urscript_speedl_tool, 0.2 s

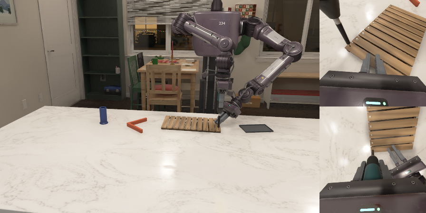R 303 359 1189, 0 100 0, 16 0 99, 33. L 315 484 1270, -73 63 -28, -36 0 93, 12. Base. Camera 1273, 0 30 95, 100 0 0

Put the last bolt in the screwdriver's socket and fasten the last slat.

speedl(in_tool([0.002, 0.004, 0.012, 0.00, 0.00, 0.00]), a=5) # right
rq_move(255) # right
speedl(in_tool([0.000, 0.000, 0.000, 0.00, 0.00, 0.00]), a=5) # left
rq_move(227) # left
set_base([0.000, 0.000, 0.00])
